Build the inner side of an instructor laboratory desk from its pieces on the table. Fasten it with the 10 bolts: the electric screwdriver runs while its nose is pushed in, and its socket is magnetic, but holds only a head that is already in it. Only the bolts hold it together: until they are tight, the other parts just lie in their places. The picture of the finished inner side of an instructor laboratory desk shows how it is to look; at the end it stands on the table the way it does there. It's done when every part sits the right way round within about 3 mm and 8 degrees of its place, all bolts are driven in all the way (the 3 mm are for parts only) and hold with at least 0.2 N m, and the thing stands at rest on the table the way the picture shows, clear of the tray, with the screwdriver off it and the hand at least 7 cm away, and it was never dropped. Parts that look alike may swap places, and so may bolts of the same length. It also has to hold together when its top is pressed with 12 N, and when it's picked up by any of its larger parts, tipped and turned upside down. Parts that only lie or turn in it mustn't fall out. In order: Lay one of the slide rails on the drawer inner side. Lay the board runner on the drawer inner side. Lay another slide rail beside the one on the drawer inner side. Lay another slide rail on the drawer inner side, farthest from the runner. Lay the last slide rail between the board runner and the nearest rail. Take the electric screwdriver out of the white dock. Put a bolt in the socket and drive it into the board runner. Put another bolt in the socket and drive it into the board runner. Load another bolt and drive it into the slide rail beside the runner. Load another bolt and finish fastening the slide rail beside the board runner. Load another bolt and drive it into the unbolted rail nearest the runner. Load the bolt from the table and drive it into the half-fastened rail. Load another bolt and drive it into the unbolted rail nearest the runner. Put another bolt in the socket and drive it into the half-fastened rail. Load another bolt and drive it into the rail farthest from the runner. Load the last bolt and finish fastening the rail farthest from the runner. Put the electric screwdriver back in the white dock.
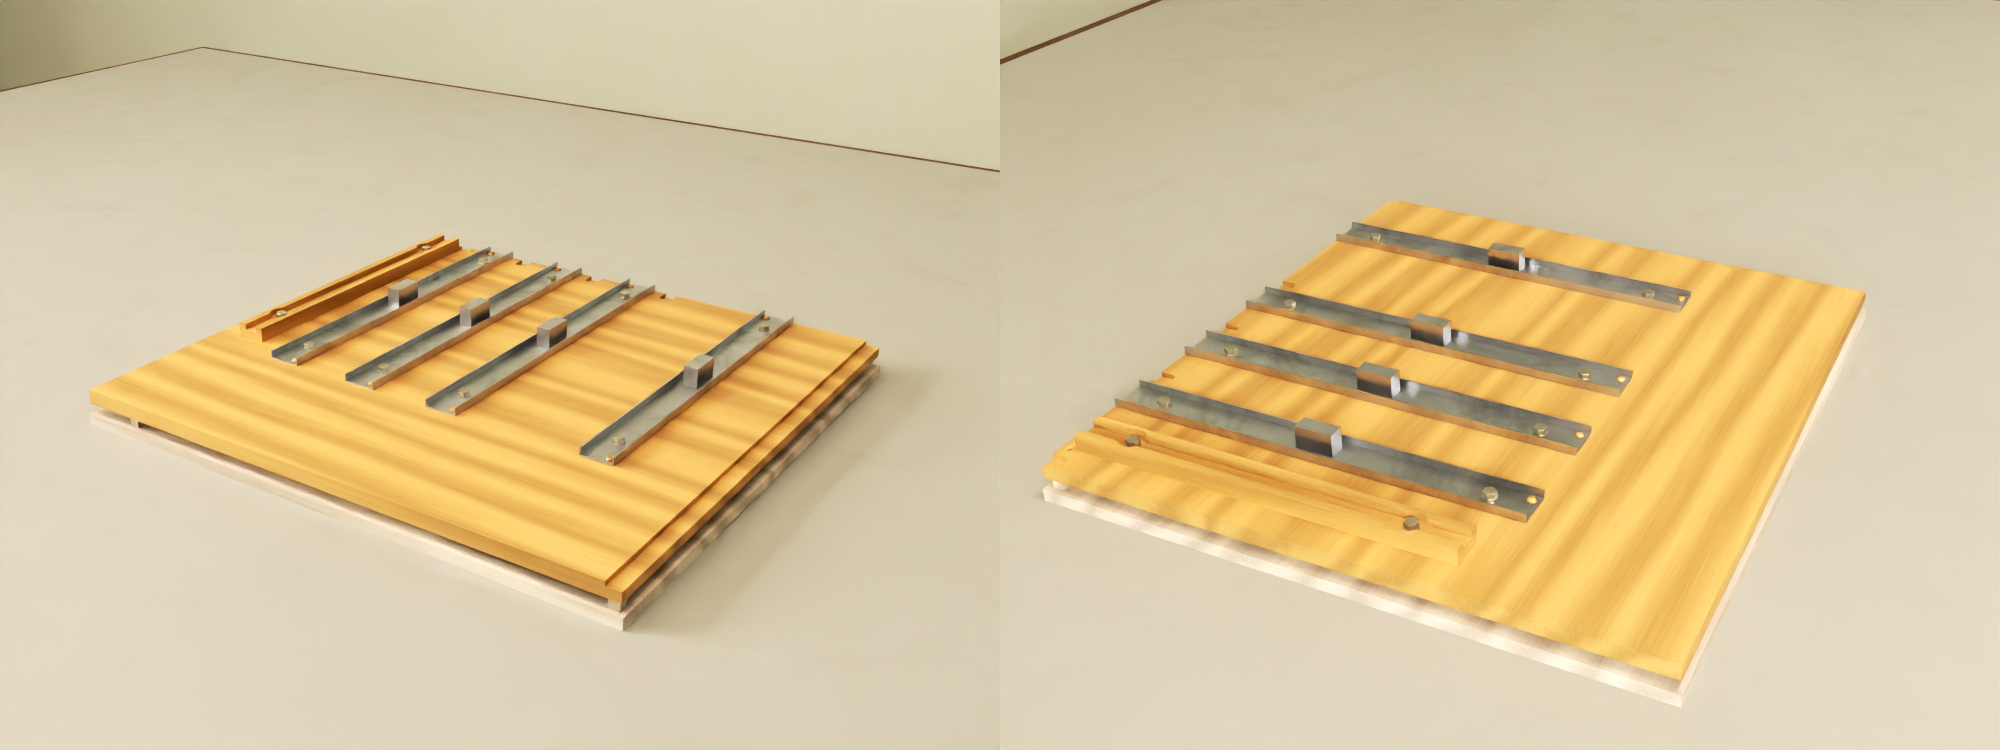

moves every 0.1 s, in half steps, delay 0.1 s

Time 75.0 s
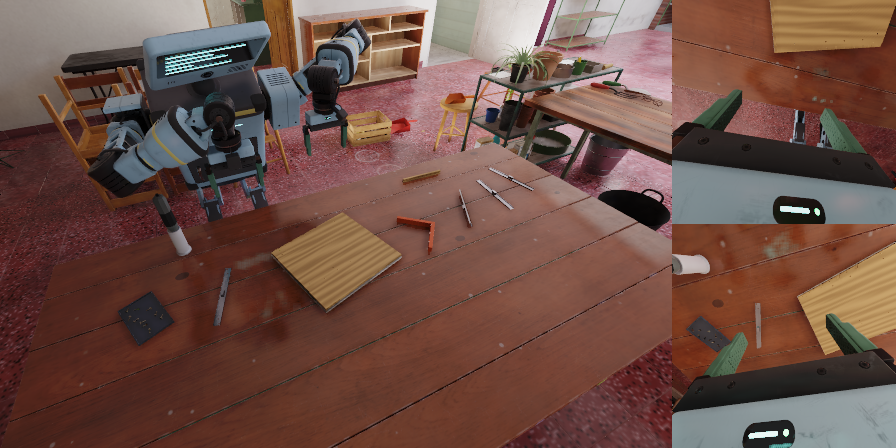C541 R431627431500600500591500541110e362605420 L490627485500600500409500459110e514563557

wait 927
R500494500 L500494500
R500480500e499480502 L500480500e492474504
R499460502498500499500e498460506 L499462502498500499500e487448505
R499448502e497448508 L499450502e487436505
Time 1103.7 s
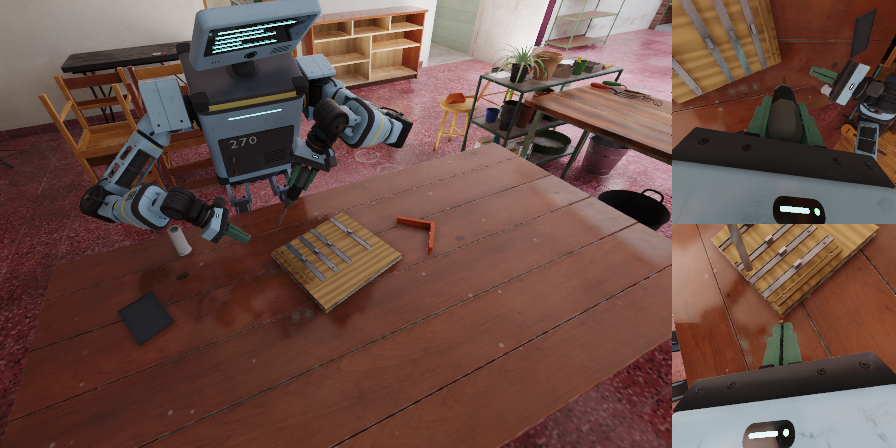C541 R429669425568572511516500401002e320646443 L468630437451587492416450481034e544615493

L464486460493506520500
L477492477494504513500
L488494489495502507500
hold
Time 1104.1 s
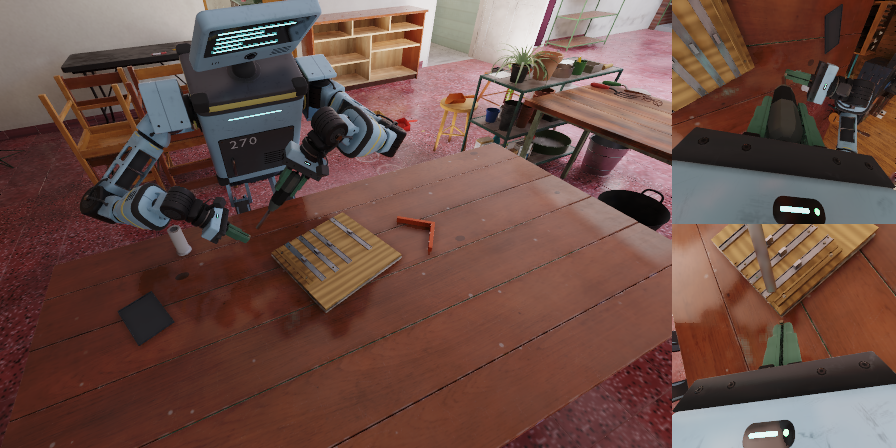C541 R429668425568572511516500401002e320646443 L461628429440579490422439487034e538619487

hold
hold
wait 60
R504496501
R513486502
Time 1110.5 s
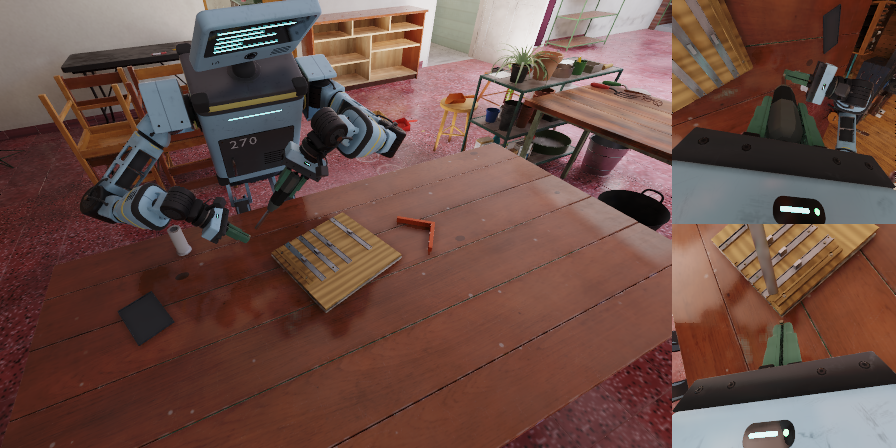C541 R429668425568572511516500401002e320646443 L461628429439579490422439487034e538619487

R518480503
R519478504
R518480503
R515484503
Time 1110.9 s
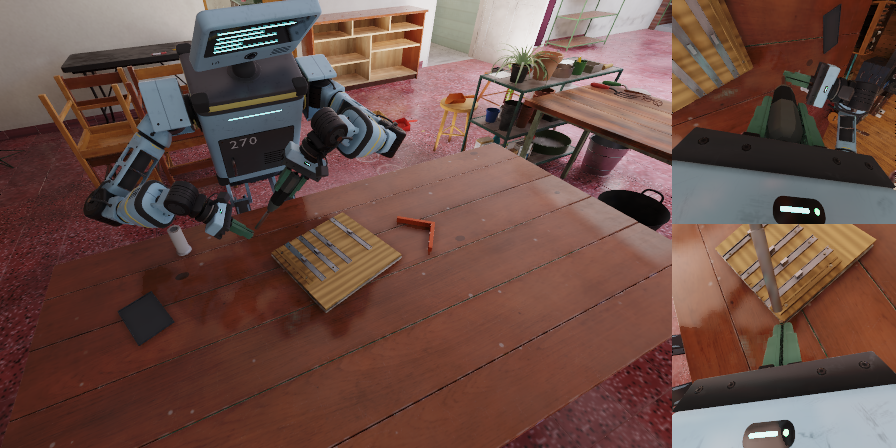C541 R433664426568572511516500401002e324647440 L461628429439579490422439487034e538619487

R510484502
R506488502
R506490502
R509490501 L500498500
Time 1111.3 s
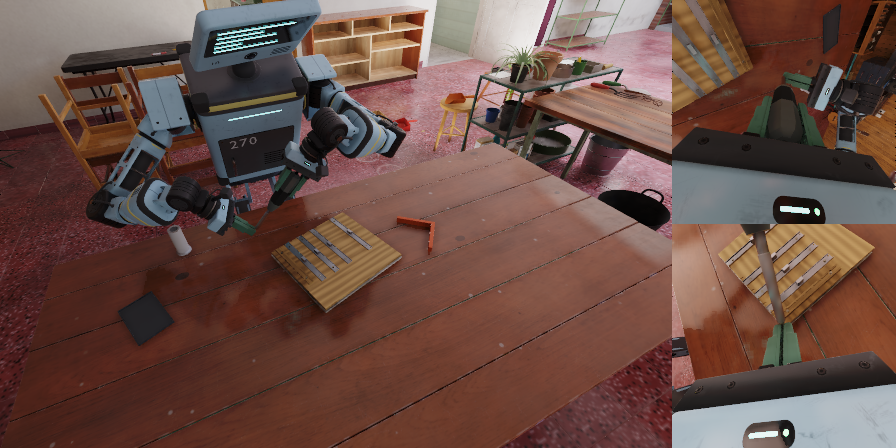C541 R435662426568573511516500401002e327647438 L461628429439579490422439487034e538619487

R509488501
R509488501
R508488503
hold
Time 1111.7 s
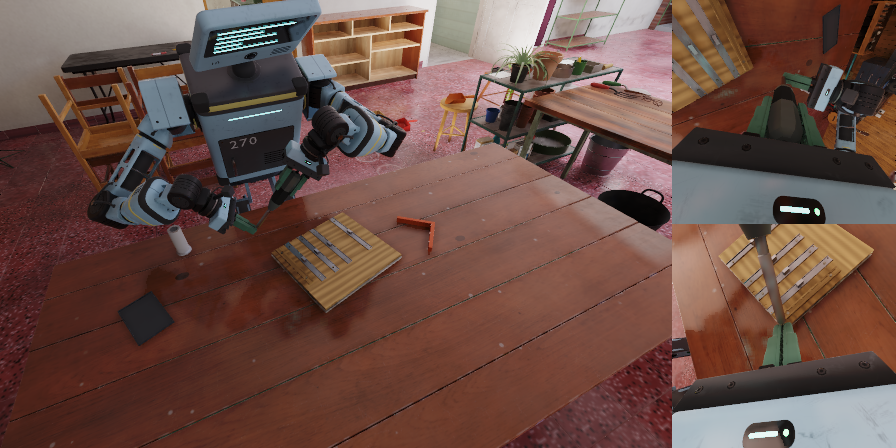C541 R436660426567573511516500401002e329647437 L462627429439579490422439487033e538619487

hold
hold
R502498501
R498502499
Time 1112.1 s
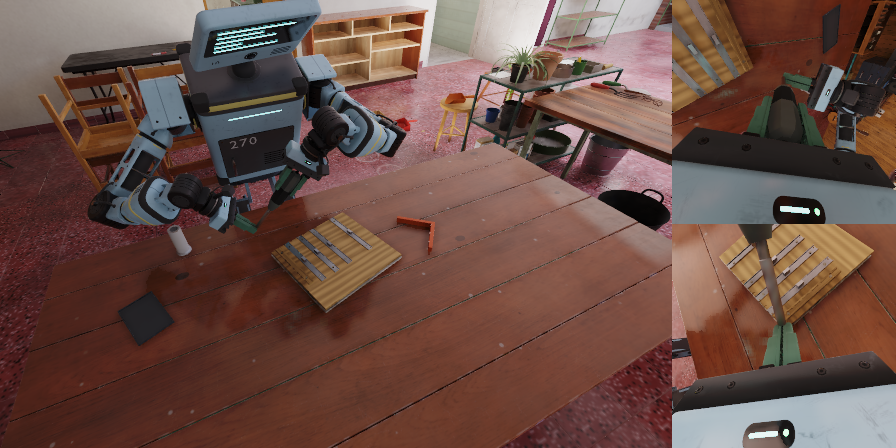C541 R436660426567573511516500401002e329647437 L462627429439579490422439487034e538619487

R496502499
R497502500
hold
hold
